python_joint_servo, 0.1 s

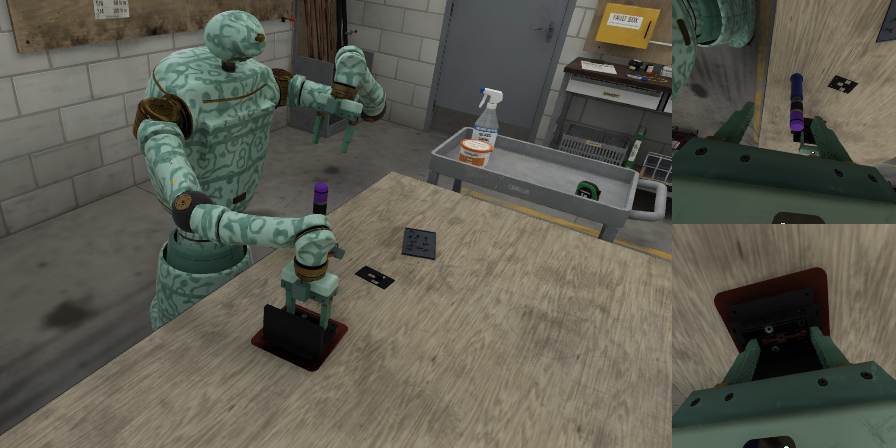R joints 80 30 -46 54 98 -125 -38, 658 -339 53, 0 0 -100, 100 9 0, 71. L joints 99 21 -52 107 147 -134 47, 452 30 290, 0 -34 -94, 100 1 0, 80. Torso joints 208. Base. Camera 1113 -1050 784, -43 75 -50, 84 54 9
right.servo_j([1.391, 0.523, -0.800, 0.950, 1.715, -2.185, -0.672])
right.gripper.move(0.071)
left.servo_j([1.728, 0.366, -0.911, 1.876, 2.569, -2.336, 0.823])
left.gripper.move(0.080)
torso.move(0.208)
base.move(0.000, 0.000, 0.000)

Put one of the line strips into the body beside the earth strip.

right.servo_j([1.419, 0.528, -0.801, 0.961, 1.758, -2.237, -0.633])
